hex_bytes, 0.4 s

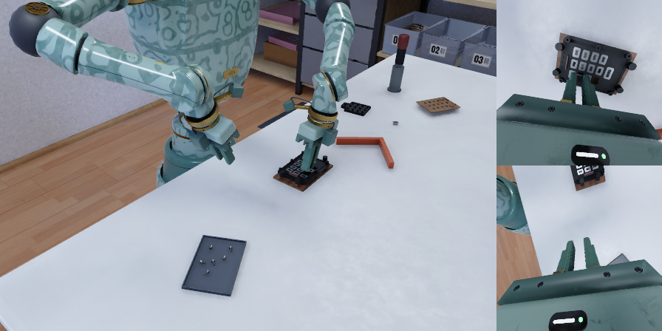R -51 545 857, 28 91 32, 75 0 -66, 18. L 150 644 972, -17 98 -4, 62 14 77, 11. Base. Camera 1446, 0 55 83, 100 0 0

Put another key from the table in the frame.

800800800800800800D5F807805848800800800F10800800800
